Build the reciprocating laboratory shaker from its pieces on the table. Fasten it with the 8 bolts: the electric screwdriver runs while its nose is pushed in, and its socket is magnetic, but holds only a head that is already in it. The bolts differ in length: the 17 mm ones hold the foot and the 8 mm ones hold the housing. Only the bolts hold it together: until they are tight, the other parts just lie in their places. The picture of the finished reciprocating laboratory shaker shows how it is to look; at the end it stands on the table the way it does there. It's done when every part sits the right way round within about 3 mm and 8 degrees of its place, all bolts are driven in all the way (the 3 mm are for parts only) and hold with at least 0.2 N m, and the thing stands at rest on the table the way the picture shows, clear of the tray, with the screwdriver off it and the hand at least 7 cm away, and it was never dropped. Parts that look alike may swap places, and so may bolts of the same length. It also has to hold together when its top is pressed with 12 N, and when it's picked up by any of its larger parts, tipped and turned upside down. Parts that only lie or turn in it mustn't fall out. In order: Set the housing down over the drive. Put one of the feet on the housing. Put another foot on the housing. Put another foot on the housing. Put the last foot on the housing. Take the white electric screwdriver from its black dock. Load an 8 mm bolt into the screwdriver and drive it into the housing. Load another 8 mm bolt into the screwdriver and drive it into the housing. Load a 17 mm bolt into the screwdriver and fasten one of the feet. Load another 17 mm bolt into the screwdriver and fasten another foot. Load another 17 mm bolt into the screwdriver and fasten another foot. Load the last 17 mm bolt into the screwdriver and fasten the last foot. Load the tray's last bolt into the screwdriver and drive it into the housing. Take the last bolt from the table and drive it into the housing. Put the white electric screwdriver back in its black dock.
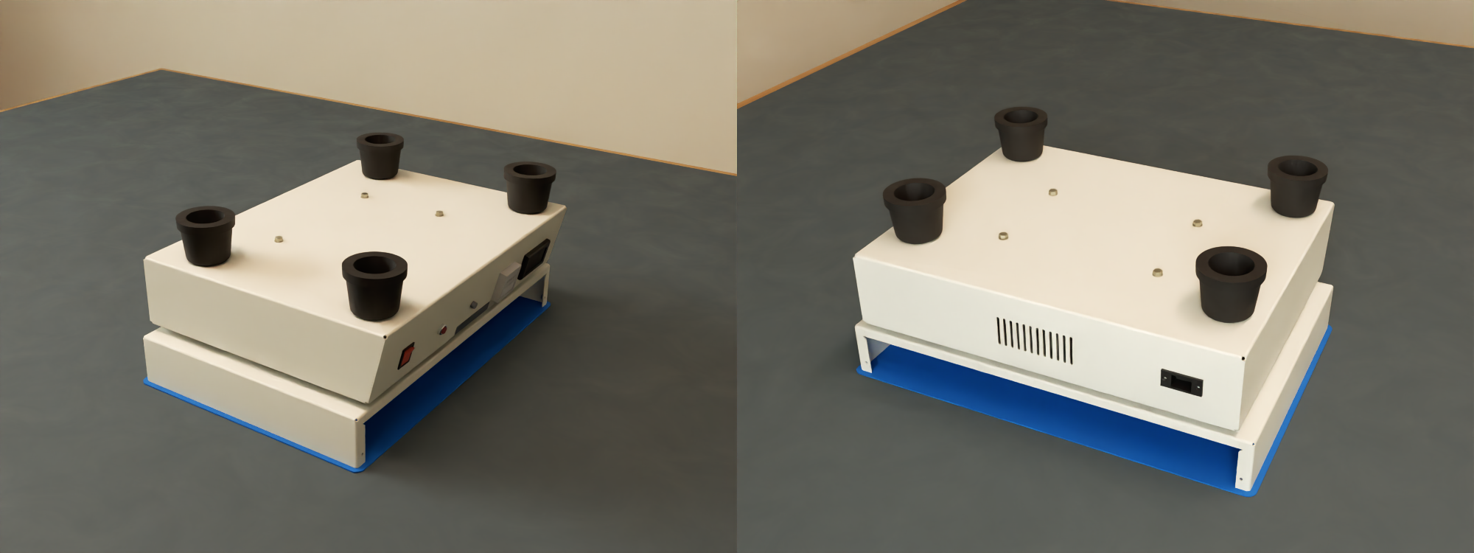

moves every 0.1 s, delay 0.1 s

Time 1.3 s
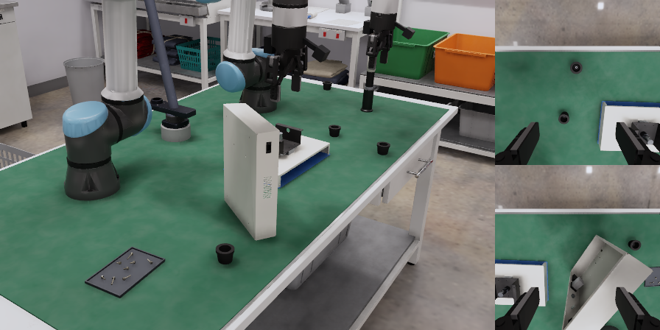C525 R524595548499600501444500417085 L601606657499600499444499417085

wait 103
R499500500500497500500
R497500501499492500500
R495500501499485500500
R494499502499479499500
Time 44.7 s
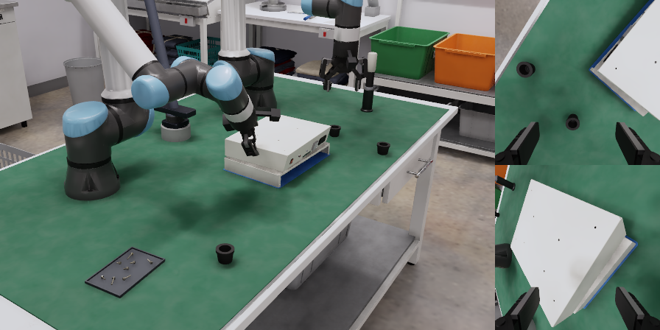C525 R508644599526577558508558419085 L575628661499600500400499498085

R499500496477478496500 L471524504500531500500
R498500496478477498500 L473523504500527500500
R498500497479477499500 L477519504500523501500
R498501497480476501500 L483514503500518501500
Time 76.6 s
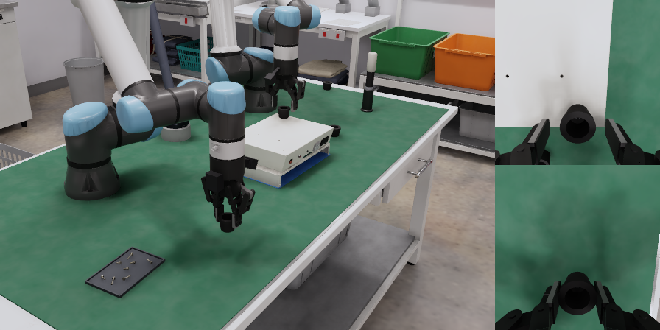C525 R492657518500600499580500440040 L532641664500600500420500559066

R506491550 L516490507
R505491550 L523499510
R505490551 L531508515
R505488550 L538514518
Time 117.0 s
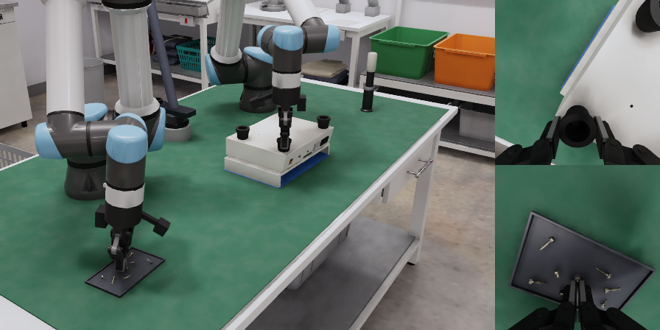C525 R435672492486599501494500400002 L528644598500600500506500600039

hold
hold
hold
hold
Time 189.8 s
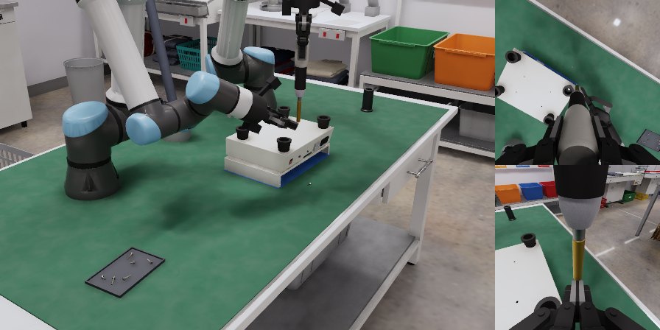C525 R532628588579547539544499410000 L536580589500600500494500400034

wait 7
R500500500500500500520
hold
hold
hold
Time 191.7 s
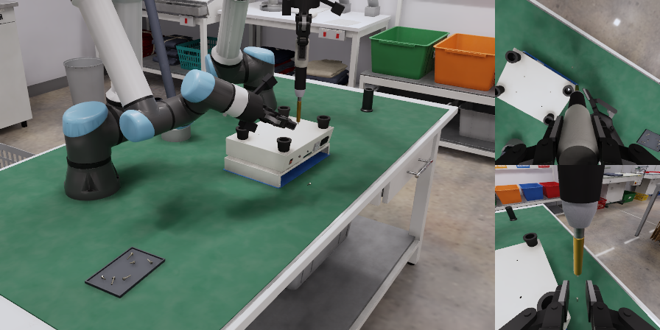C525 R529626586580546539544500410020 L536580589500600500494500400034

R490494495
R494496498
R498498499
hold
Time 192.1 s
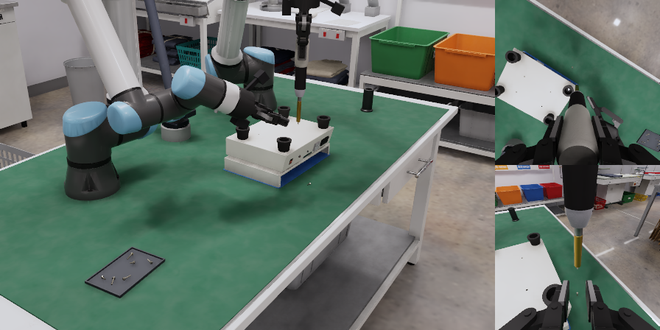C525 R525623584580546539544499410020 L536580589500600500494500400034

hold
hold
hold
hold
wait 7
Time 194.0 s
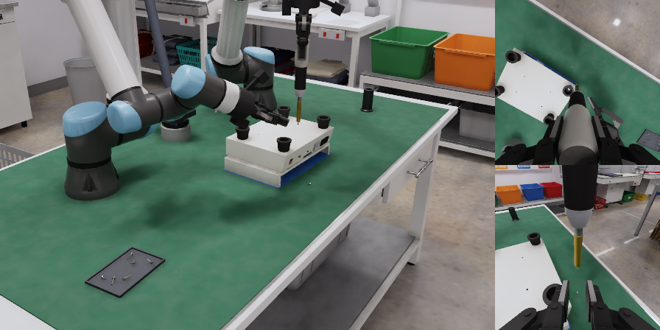C525 R525623584580547539544500410020 L536580589500600500494500400034

hold
hold
hold
hold
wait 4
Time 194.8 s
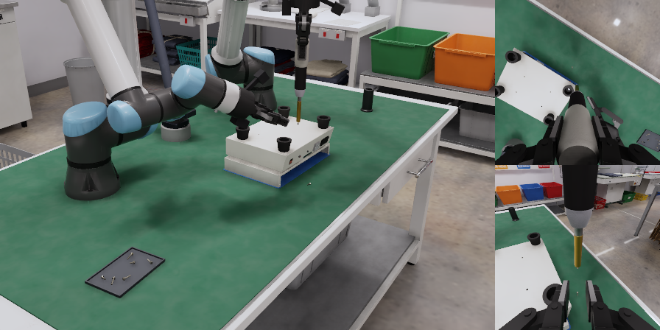C525 R525623584580547539544500410020 L536580589500600500494500400034

hold
hold
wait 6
R500500499500500500489
R497501496500500502500 L500497501
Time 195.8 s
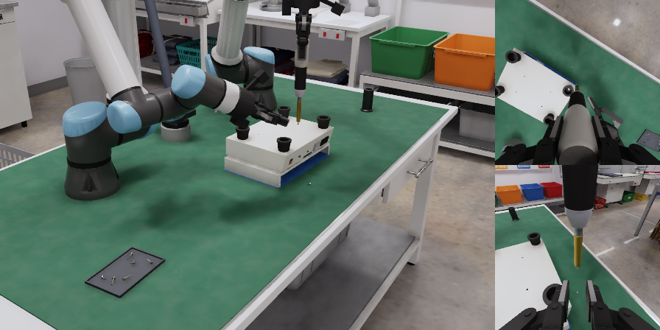C525 R525623584580547539544500410020 L536580589500600500494500400034

R492503492500501504500 L500495503
R485506485499501506500 L501495510
R479509477499502510500 L503498519
R473511471499503513500 L505504530
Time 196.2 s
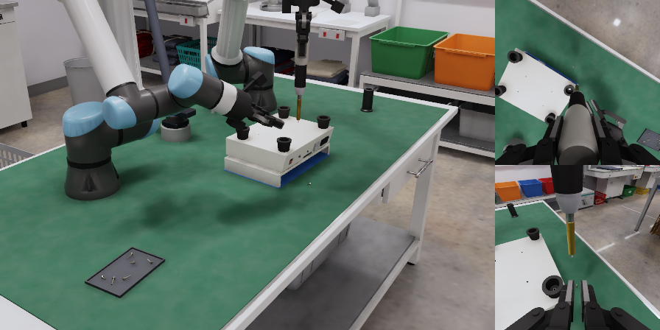C525 R521625580577551538543501410008 L536579591500600500494500400034

R468512467498503515500 L506510539
R465513465498504517500 L507513545
R464514465498504517500 L508515548
R464515464498504517500 L509515550
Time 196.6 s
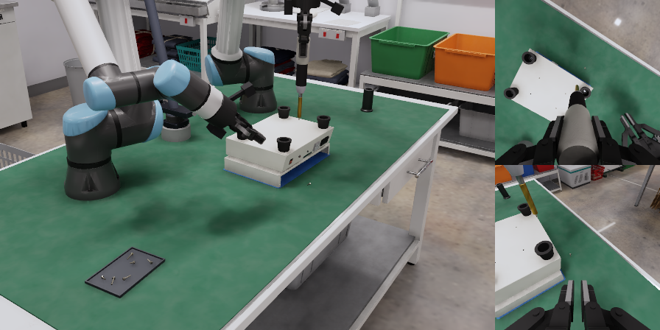C525 R508630566567565534538509408008 L539584607500600499493499400034

R464516463497505517500 L508514549500500499500
R465516463497505517500 L507514546
R465515463497505517500 L507515542
R465515463497505517500 L505515532
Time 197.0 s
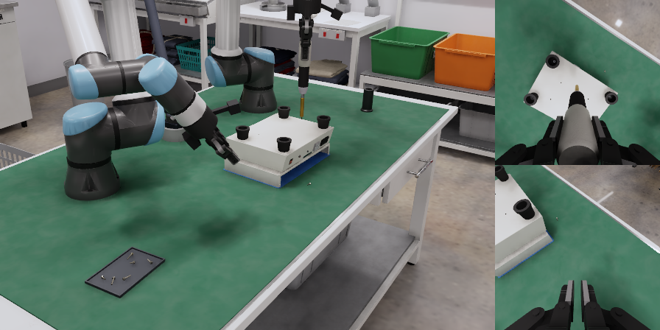C525 R492637550553580528529514405008 L542591628500600498494498400034

R465516463496505517500 L503514523
R466516464496505517500 L503511513
R466515464496506516500 L502507505
R466514464495506516500 L500503500
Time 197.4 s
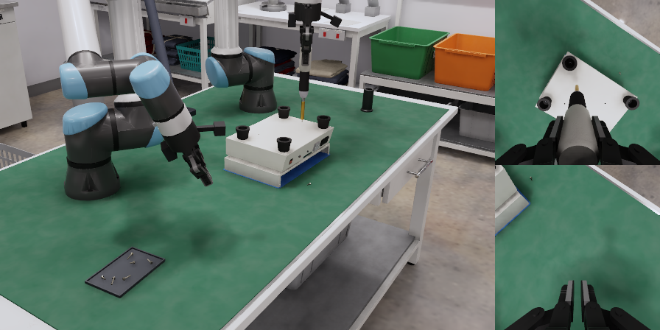C525 R477643534534591521519516403008 L544597639500600499494499400034

R466514464495506516500
R466514463494506516500 L500499500
R466514462494506515500
R465514462494506515500
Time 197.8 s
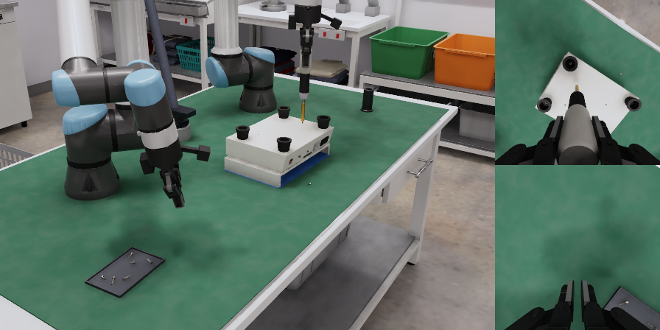C525 R462649519515598513508512401008 L544599639500600499494499400034

R465513464494506515500
R469512467494506514500
R475511472494505511500
R482508480495503508500
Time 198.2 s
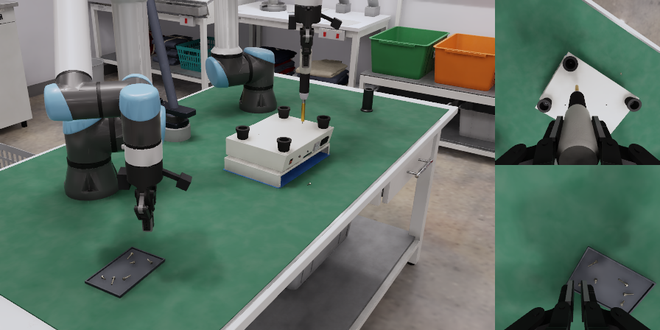C525 R448655503495600506497505400008 L544599639500600499494499400034

R489505488497502506500
R495502493
R498501497
hold
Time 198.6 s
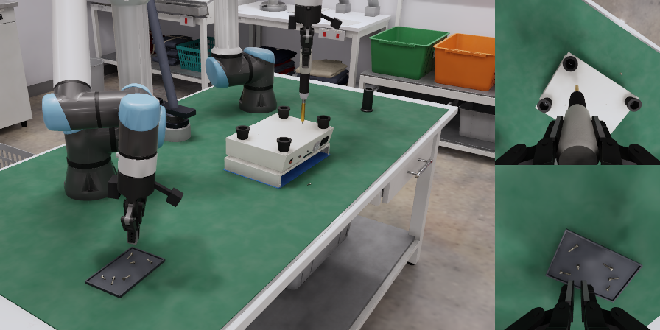C525 R442658497487599502494501400008 L544599639500600499494499400034

hold
hold
hold
hold
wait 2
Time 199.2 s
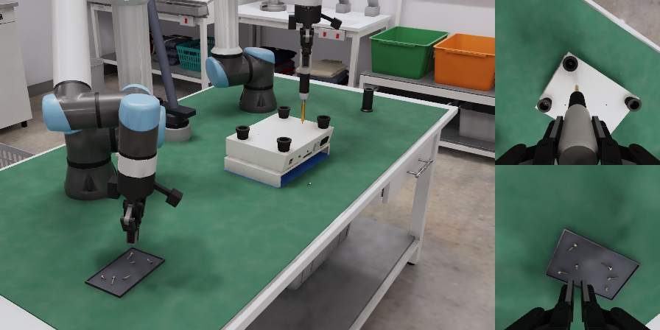C525 R442658497487599501494501400008 L544599639500600499494499400034

hold
hold
hold
hold
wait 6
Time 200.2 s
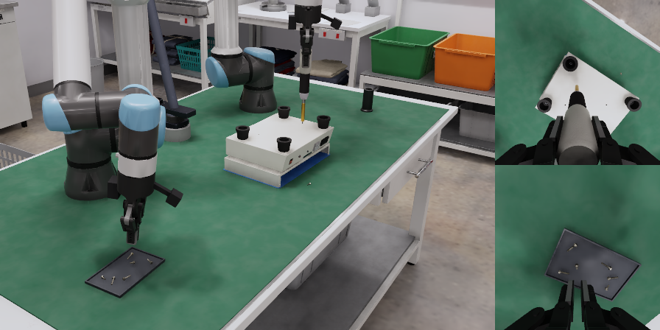C525 R442658497487599501494501400008 L544599639500600499494499400034

hold
hold
hold
hold
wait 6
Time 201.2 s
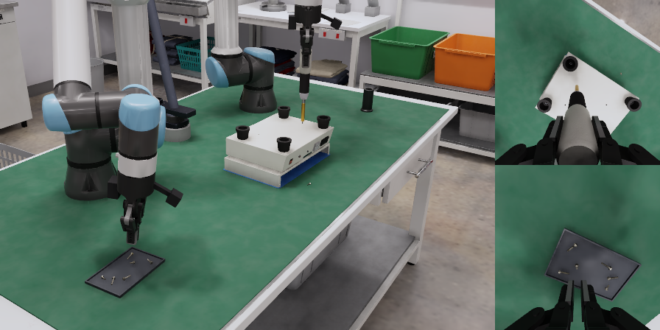C525 R442658497487599501494501400008 L544599639500600499494499400034

hold
hold
hold
hold
R499504501 L498502500
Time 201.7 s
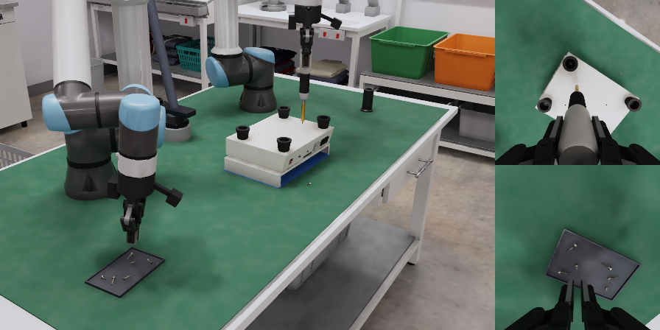C525 R442658497487599501494501400008 L544599639500600499494499400034

R497510501499500500500 L496505500
R494517501 L495506500
R492522501 L496506500
R492523502 L498504499
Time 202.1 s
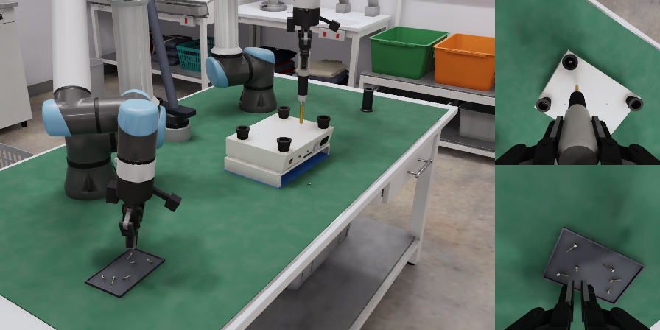C525 R441662497487599501494500400008 L543601639500600499493499400034

R492519502
R495514501 L500499500
R498510500
R500506500500499501500
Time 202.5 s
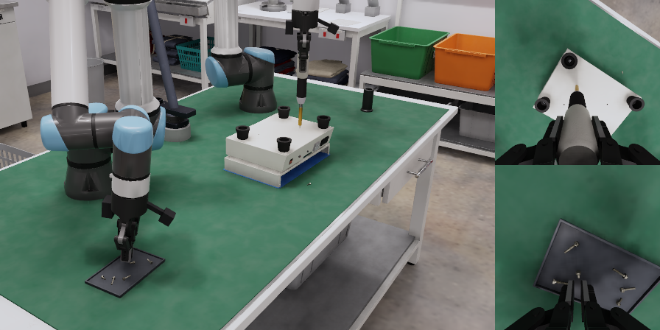C525 R438670498487599501494500400008 L542602639500600499494499400034

R501504500
R501502500
hold
hold
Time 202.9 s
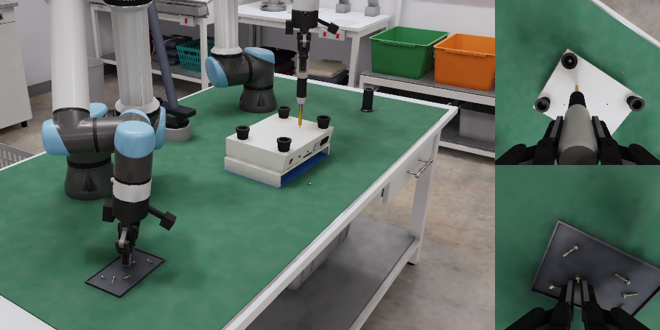C525 R438672498486599501495500400008 L542602639500600499493499400034

hold
hold
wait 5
R500502500500500500492
L500500500
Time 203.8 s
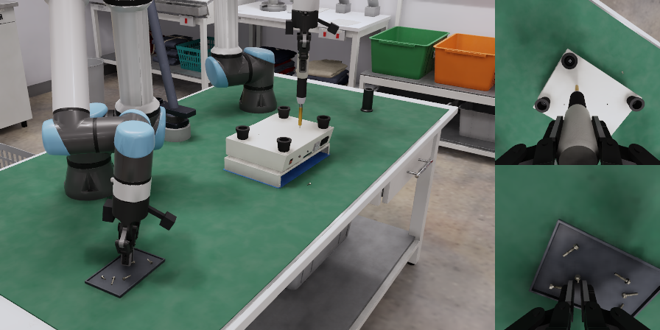C525 R438672498486599500495500400008 L542602639500600499494499400034

hold
L500502500
L500504500
L500504500
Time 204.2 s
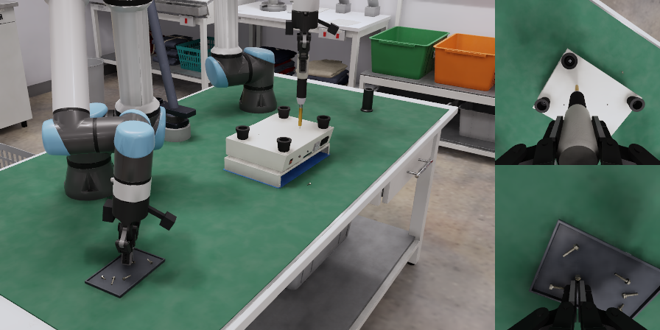C525 R438672498486599500495500400002 L542603639500600499494499400034

hold
hold
hold
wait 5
L500501500
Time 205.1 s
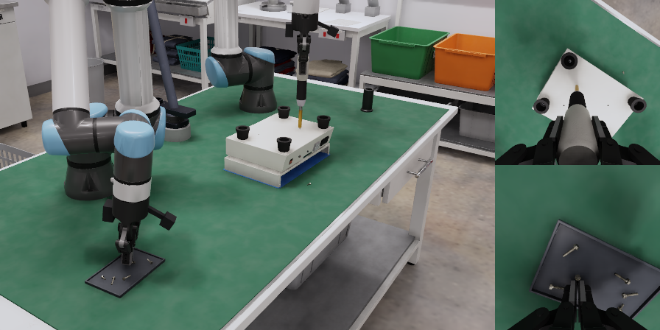C525 R438672498486599500495500400002 L542604639500600499494499400034

L500504500
L500506500
L500507500
hold
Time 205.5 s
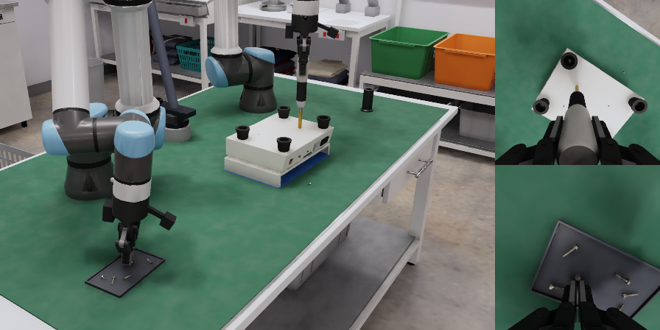C525 R438672498486599500495500400002 L542605639500600499494499400034

hold
L500505500
hold
hold
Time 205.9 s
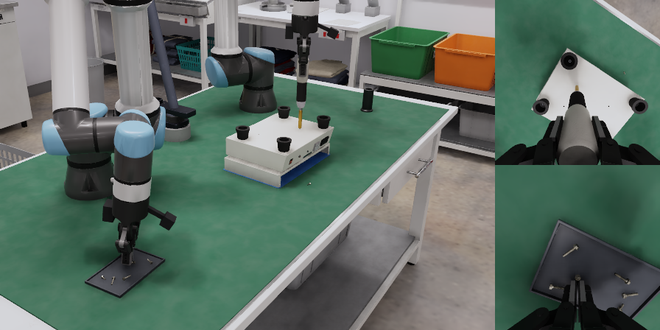C525 R438672498486599500495500400002 L542605639500600499494499400034

hold
L500506500500500501500
hold
L499505501
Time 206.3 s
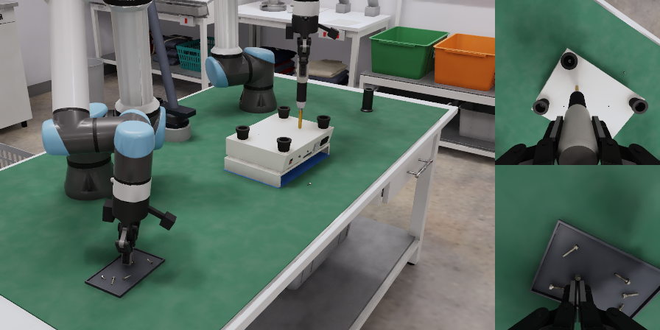C525 R438672498486599500495500400002 L542605639500600500494500400034

L499505501500500500500
L499506501501500500500
hold
hold
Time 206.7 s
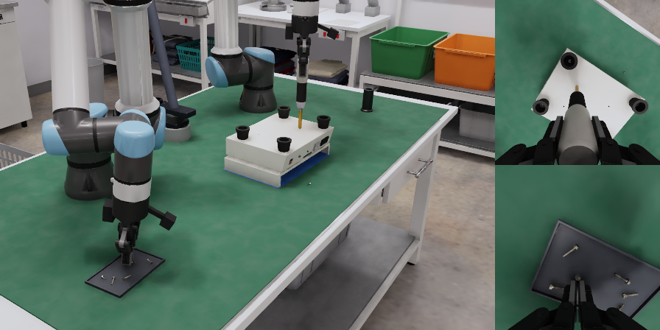C525 R438672498486599500495500400002 L542605639500600500494500400034

hold
hold
hold
hold
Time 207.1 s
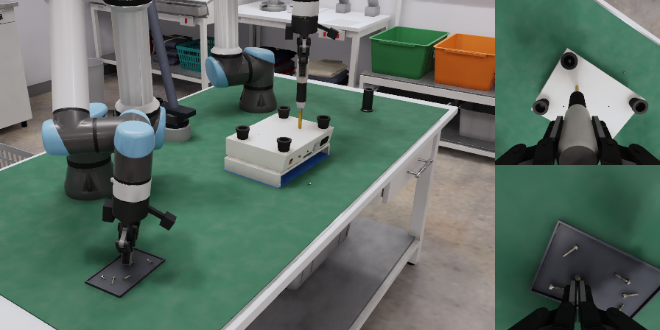C525 R438672498486599500495500400002 L542606639500600499494499400034

hold
L500506501
hold
L500506501500500500500
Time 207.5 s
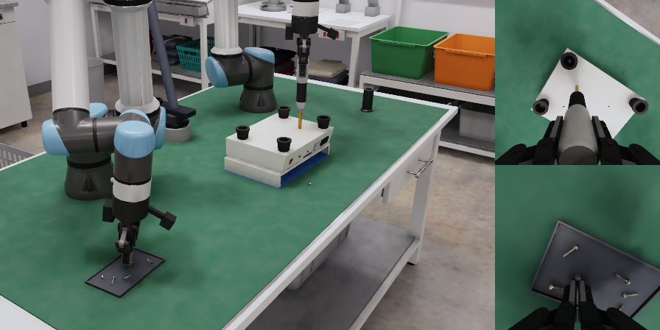C525 R438672498486599500495500400002 L542606639500600499494499400034

hold
hold
L500505500
hold
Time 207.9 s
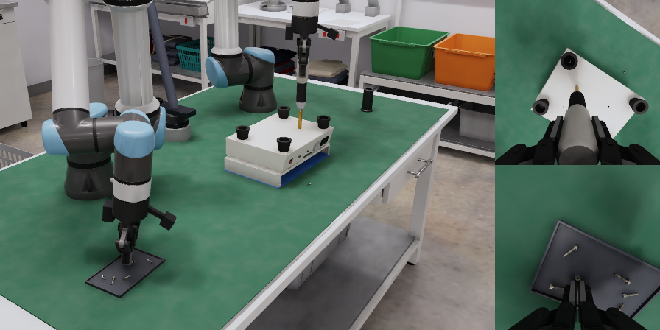C525 R438672498486599500495500400002 L542606639500600499494499400034

hold
L499506500
hold
hold
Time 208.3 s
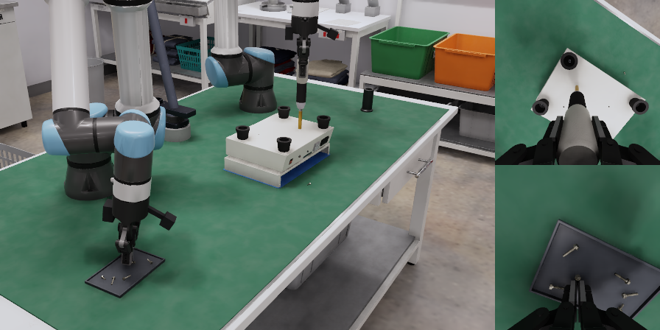C525 R438672498486599500495500400002 L542606639501600499494499400034

L500505501
hold
hold
L500506500
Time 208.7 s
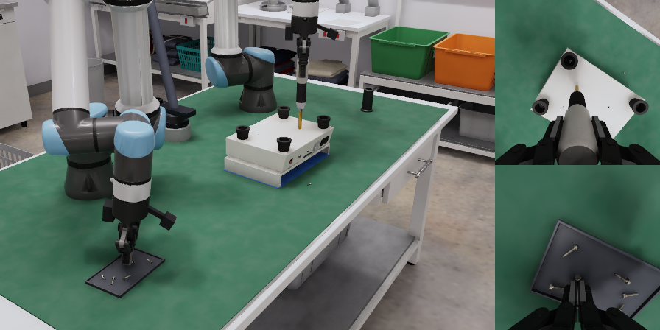C525 R438672498486599500495500400002 L542606639501600499495499400034

hold
hold
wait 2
L500505501501500501500
hold
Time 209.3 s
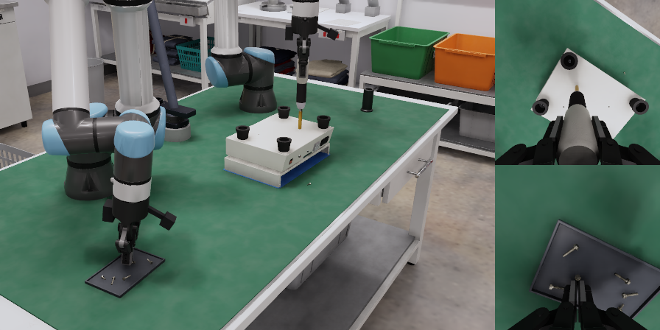C525 R438672498486599500495500400002 L542606639500600499494499400034

hold
hold
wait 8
R500501500
R500498500 L499504501
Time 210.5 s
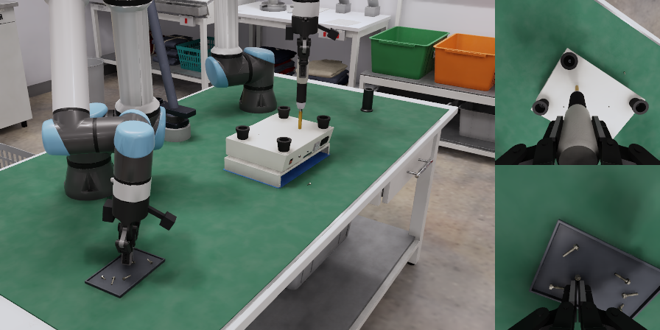C525 R438672498486599500495500400002 L542606639500600499494499400034

R500494500 L499501501
R501487501500500499500 L499494501
R504483503501500498500 L500487500
R510481509502499496500 L500479498501499500500
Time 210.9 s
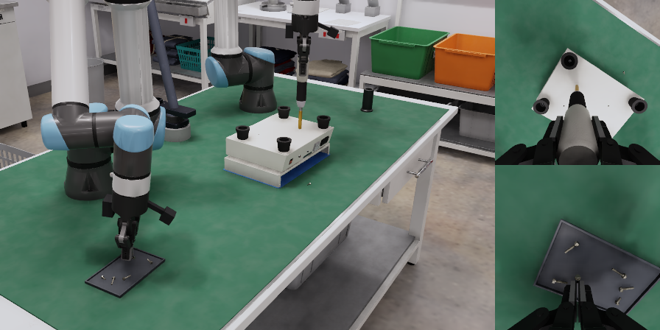C525 R438668498487599500495500400002 L542604639500600499494499400034

R516480516503497494500 L500472494500498500500
R525481524504496491500 L499470486500496500500
R531483531506495488500 L500472476500493500500
R535485535506495486500 L502475466500490500500
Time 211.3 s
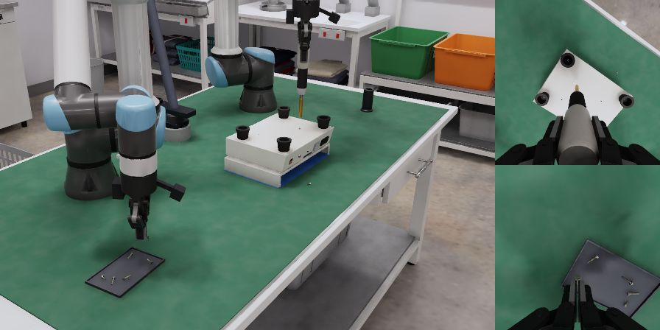C525 R447660507497600504499504400002 L542593635500600500499500400034

R536486535506495485500 L503478459499487500500
R536486535506494485500 L502479455499486500500
R536486534506494485500 L501479455499485501500
R536486534506494484500 L501480455500485501500
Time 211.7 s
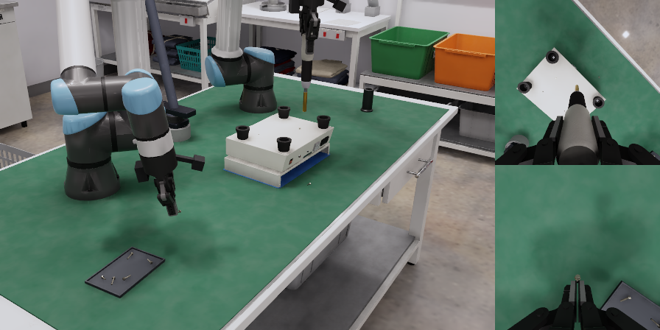C525 R462653522517598513509511401002 L543583617500600500518500402034

R537486534506495484500 L501481456500486500500
R538487534505495484500 L499485460499488500500
R539487535505495484500 L497489465499489500500
R537486534504495484500 L493496473500492500500
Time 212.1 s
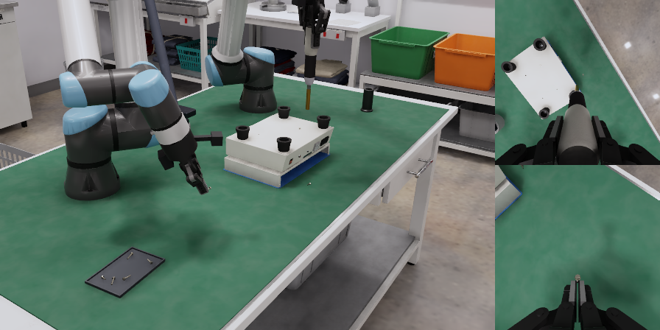C525 R479647537537590521520515403002 L543575599500600500538500408034

R537484535504495483500 L491500481500496500500
R537483535504495483500 L492501490499498500500
R537484536503495483500 L494501495
R536484536503496483500 L497501499
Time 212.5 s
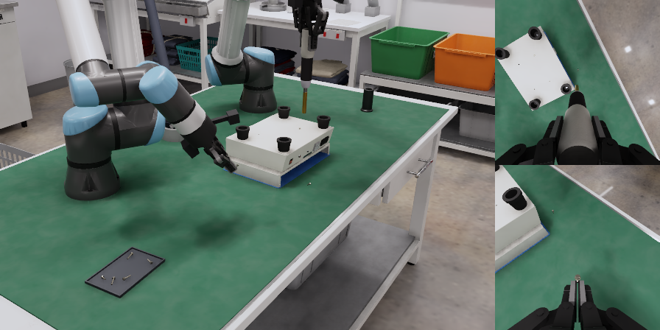C525 R495640553555579529530514406002 L540575592500600500544500410034

R536483535503496483500
R537483534503496483500 L500499500
R537483533503497483500
R535484534502497482500
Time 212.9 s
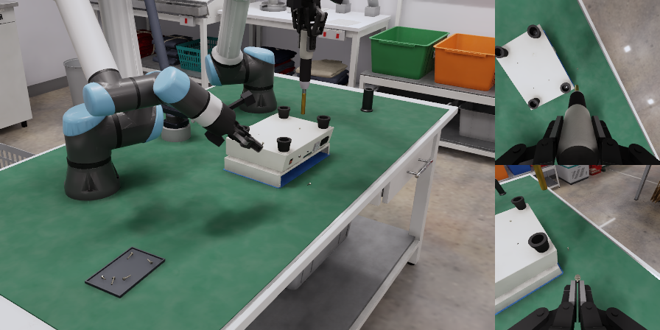C525 R511633568569563535538509408002 L539576591500600500544500410034

R534484534502497483500
R532487531502497485500
R529492528502497487500
R524498522502498490500
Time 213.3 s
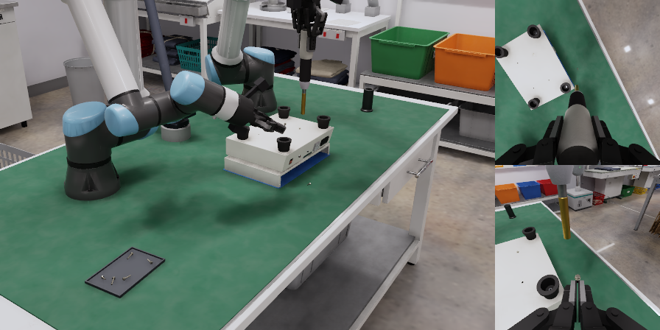C525 R525627582579547539543502410002 L539576591500600500544500410034

R519502515502499493500
R512503508
R507503504
R504502501500500499500
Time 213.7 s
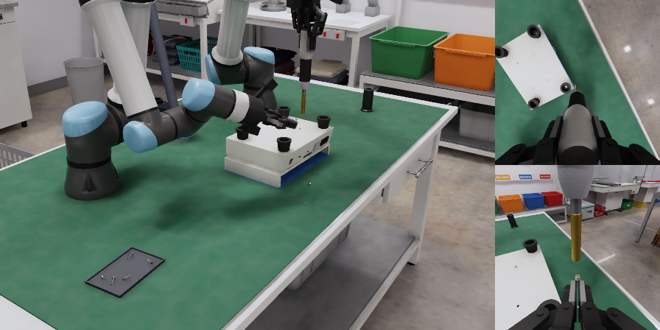C525 R532627588582540540544500410002 L539576591500600500544500410034

hold
hold
hold
hold
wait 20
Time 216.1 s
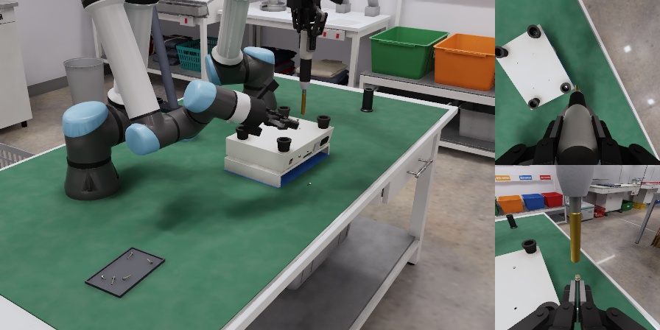C525 R533628588583539540544500410002 L539576591500600500544500410034

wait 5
L499499500
L496500498
L494502496
L493504494
L494504495
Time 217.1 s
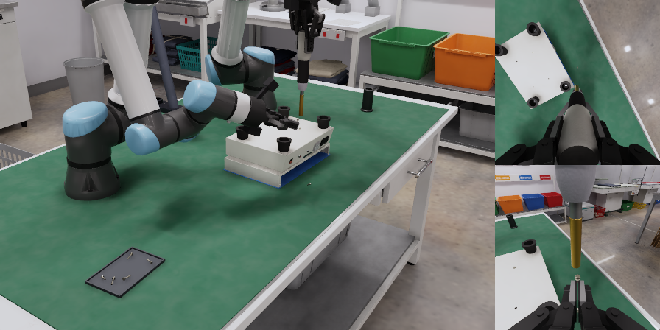C525 R533628588583539540544500410002 L537577590500600500544500410034

L496504498
R500499500 L498503500
L499502500
hold
